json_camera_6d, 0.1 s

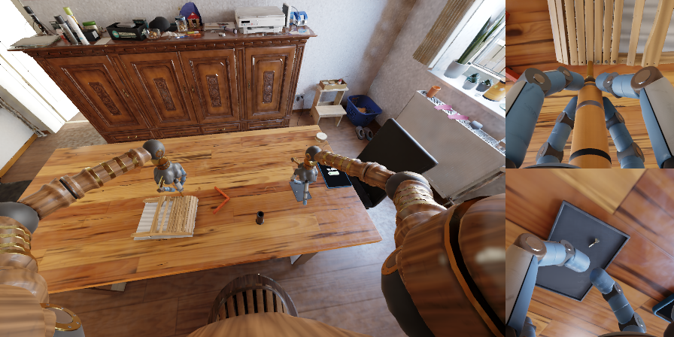R 312 98 1137, 0 62 79, 100 5 -3, 8, tips 0 -14 163, 146 0 157, 0 14 163, -144 0 160. L -405 95 950, 0 61 79, -68 58 -45, 27, tips 0 24 179, 23 0 179, 0 -23 179, -24 0 179. Base. Camera 992, 0 -61 -79
{"right": {"position": [0.312, 0.098, 1.137], "rotation": [0.061, -0.785, 0.617, 0.998, 0.050, -0.035], "gripper": 0.008, "thumb": [0.000, -0.014, 0.163], "index": [0.146, 0.000, 0.157], "middle": [0.000, 0.014, 0.163], "ring": [-0.144, 0.000, 0.160]}, "left": {"position": [-0.405, 0.095, 0.950], "rotation": [0.737, 0.539, -0.409, -0.676, 0.583, -0.450], "gripper": 0.027, "thumb": [0.000, 0.024, 0.179], "index": [0.023, 0.000, 0.179], "middle": [0.000, -0.023, 0.179], "ring": [-0.024, 0.000, 0.179]}, "base": [0.000, 0.000, 0.000]}

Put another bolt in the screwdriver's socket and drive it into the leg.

{"right": {"position": [0.312, 0.098, 1.136], "rotation": [0.061, -0.785, 0.617, 0.998, 0.050, -0.035], "gripper": 0.009, "thumb": [0.000, -0.014, 0.163], "index": [0.146, 0.000, 0.157], "middle": [0.000, 0.014, 0.163], "ring": [-0.146, 0.000, 0.158]}, "left": {"position": [-0.406, 0.096, 0.952], "rotation": [0.737, 0.537, -0.410, -0.676, 0.584, -0.449], "gripper": 0.025, "thumb": [0.000, 0.023, 0.178], "index": [0.023, 0.000, 0.178], "middle": [0.000, -0.022, 0.178], "ring": [-0.023, 0.000, 0.178]}, "base": [0.000, 0.000, 0.000]}
